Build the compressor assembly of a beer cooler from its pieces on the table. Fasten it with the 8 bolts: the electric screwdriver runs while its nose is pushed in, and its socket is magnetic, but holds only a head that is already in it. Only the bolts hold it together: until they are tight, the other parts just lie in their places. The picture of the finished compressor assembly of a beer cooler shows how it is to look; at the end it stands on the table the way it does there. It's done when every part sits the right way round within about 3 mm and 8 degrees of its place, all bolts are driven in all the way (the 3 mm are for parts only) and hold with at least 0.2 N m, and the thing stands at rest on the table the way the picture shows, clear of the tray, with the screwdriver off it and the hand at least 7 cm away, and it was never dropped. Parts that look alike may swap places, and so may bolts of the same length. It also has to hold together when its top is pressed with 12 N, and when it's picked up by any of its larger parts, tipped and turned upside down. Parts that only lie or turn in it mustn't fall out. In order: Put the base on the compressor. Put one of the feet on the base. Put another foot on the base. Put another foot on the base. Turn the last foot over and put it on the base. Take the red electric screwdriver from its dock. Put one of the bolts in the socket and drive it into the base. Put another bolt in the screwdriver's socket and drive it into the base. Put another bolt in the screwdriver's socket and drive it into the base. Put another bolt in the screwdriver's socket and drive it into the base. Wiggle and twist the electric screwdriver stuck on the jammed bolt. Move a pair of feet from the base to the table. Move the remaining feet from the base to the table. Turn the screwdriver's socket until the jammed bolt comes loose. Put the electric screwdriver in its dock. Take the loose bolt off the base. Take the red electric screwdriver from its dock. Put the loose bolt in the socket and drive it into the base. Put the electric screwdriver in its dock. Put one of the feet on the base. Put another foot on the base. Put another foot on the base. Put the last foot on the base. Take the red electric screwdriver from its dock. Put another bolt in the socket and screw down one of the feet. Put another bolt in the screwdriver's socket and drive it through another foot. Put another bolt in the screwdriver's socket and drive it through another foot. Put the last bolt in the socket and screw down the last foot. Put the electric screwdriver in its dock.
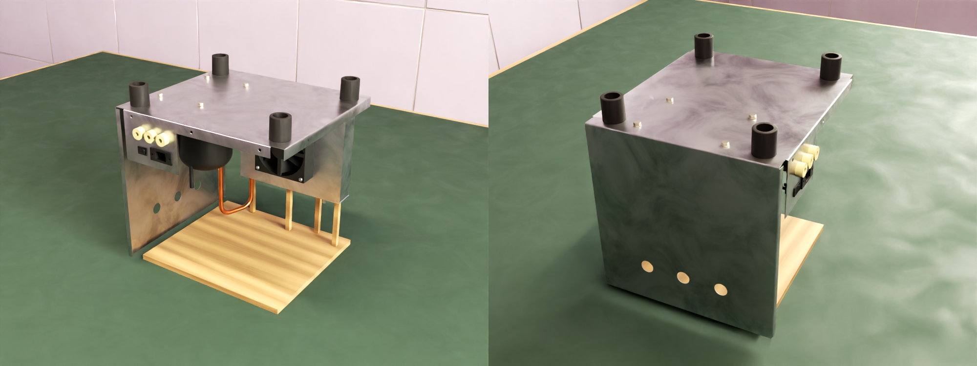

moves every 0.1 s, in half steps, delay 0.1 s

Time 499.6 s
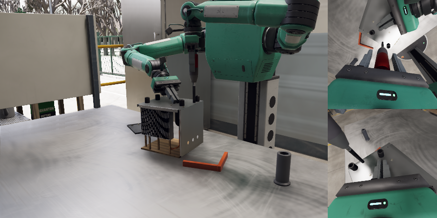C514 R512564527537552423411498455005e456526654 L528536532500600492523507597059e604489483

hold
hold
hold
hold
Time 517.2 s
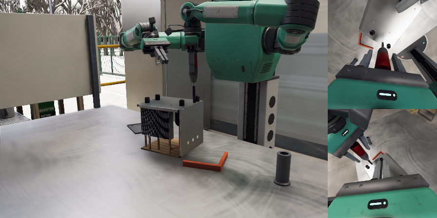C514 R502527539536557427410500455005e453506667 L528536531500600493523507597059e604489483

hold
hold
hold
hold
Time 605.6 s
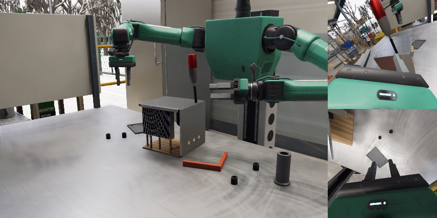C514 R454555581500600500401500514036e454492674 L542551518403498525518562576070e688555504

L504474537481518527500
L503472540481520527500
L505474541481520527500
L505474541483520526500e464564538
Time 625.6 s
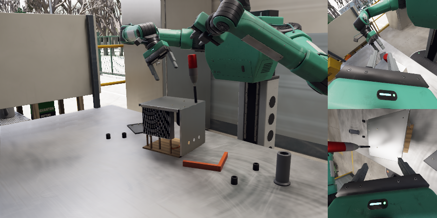C514 R503541560538581456422554532090e454498673 L527509519473535590587549506030e625534479

L488566484493510466500
L498580491493510466500
L503588497493510466500
L507590502493508466500
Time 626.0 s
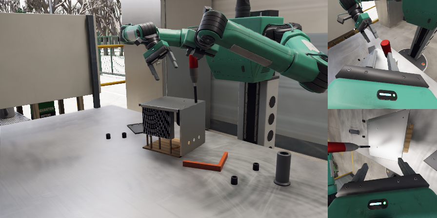C514 R503541560538581456422554532090e454498673 L527524517488543589596529499030e619534480

L507586505493508466500
L508584503495510467500
L508580506496510469500
L509570516496506474500
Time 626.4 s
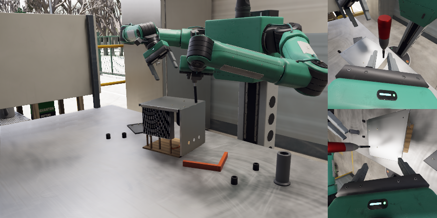C514 R503541560538581456422554532090e454498673 L528543518506547588600504492030e615537482

L509558525495504480500
L508546533496504487500
L508536539497502494500
L508526541
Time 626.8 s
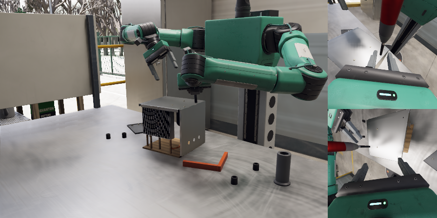C514 R503541560538581456422554532090e454498673 L529554524513548587599493489030e614541483

L508522539499500499500
L505516533e498520507
Re500496497 L506512527
L505508520
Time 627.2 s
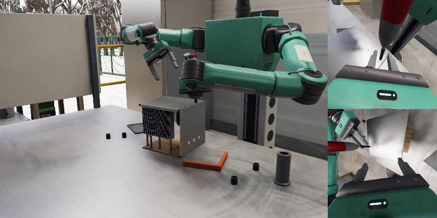C514 R503541560538581456422554532090e454497673 L530558531514548587599492489030e615545484

L505506514
L504504510
L501500507
hold
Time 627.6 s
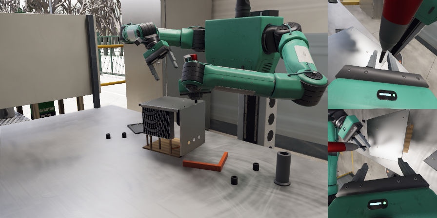C514 R503541560538581456422554532090e454497673 L531559534513548587599492489030e616545485

hold
hold
hold
hold
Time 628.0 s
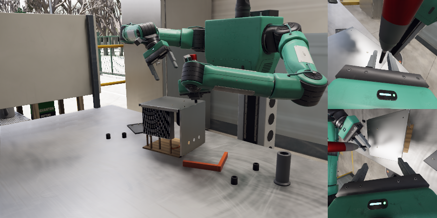C514 R503541560538581456422554532090e454497673 L531559534514548587599492489030e616545485

hold
hold
hold
hold
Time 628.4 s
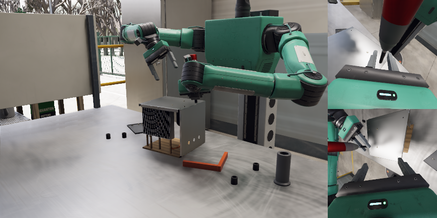C514 R503541560538581456422554532090e454497673 L531559534514548587599492489030e616545485

hold
hold
hold
hold
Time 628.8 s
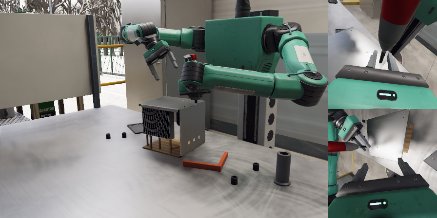C514 R503541560538581456422554532090e454497673 L531559534514548587599492489030e616545485

hold
hold
hold
hold
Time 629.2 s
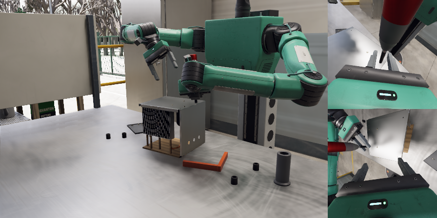C514 R503541560538581456422554532090e454497673 L531559534514548587599492489030e616545485

hold
hold
hold
hold
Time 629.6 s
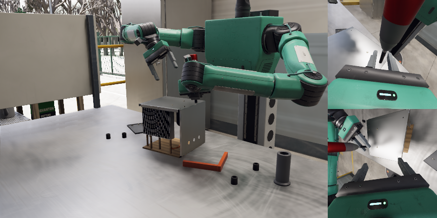C514 R503541560538581456422554532090e454497673 L531559534514548587599492489030e616545485

hold
hold
hold
hold
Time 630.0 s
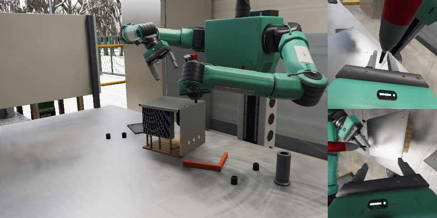C514 R503541560538581456422554532090e454497673 L531559534514548587599492489030e616545485

hold
hold
hold
hold
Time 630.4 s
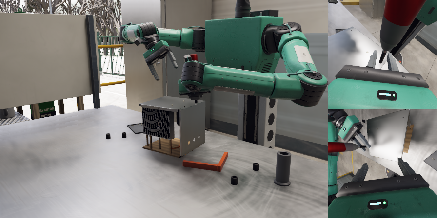C514 R503541560538581456422554532090e454497673 L531559534514548587599492489030e616545485

hold
hold
hold
hold
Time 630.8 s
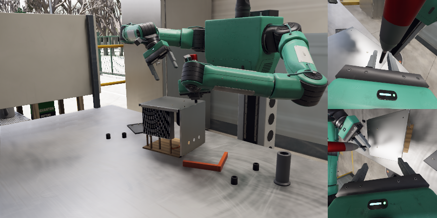C514 R503541560538581456422554532090e454497673 L531559534514548587599492489030e616545485

hold
hold
hold
hold
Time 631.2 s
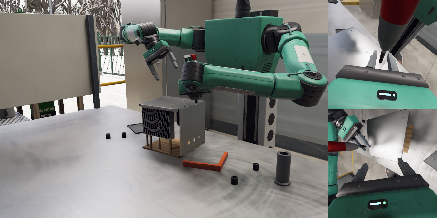C514 R503541560538581456422554532090e454497673 L531559534514548587599492489030e616545485

hold
hold
hold
hold
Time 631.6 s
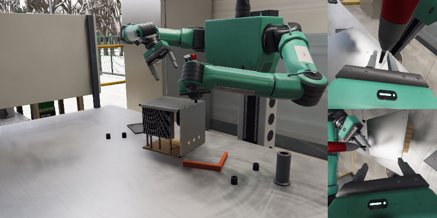C514 R503541560538581456422554532090e454497673 L531559534514548587599492489030e616545485

hold
hold
hold
hold
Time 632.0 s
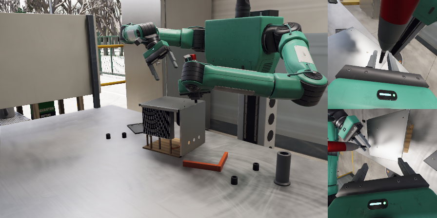C514 R503541560538581456422554532090e454497673 L531559534514548587599492489030e616545485

hold
hold
hold
hold
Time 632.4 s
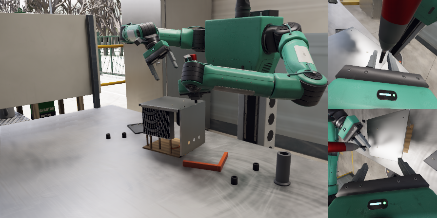C514 R503541560538581456422554532090e454497673 L531559534514548587599492489030e616545485

hold
hold
hold
hold
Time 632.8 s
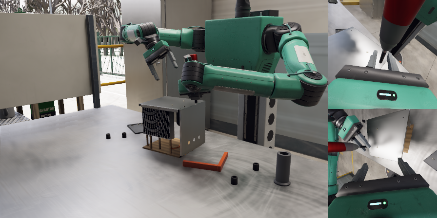C514 R503541560538581456422554532090e454497673 L531559534514548587599492489030e616545485

hold
hold
hold
hold
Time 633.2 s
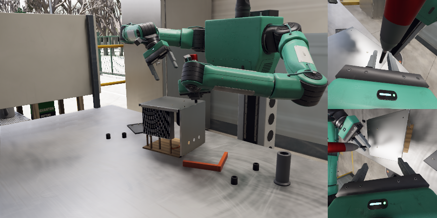C514 R503541560538581456422554532090e454497673 L531559534514548587599492489030e616545485

hold
hold
hold
hold
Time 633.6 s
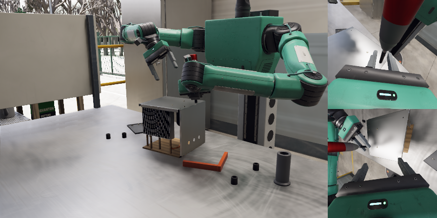C514 R503541560538581456422554532090e454497673 L531559534514548587599492489030e616545485

hold
hold
hold
hold
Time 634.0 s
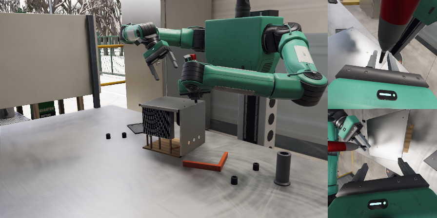C514 R503541560538581456422554532090e454497673 L531559534514548587599492489030e616545485

hold
hold
hold
hold
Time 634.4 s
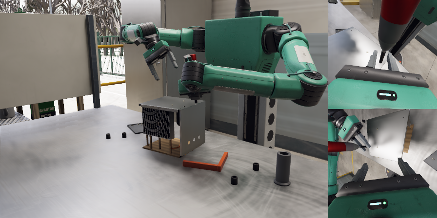C514 R503541560538581456422554532090e454497673 L531559534514548587599492489030e616545485

hold
hold
hold
hold
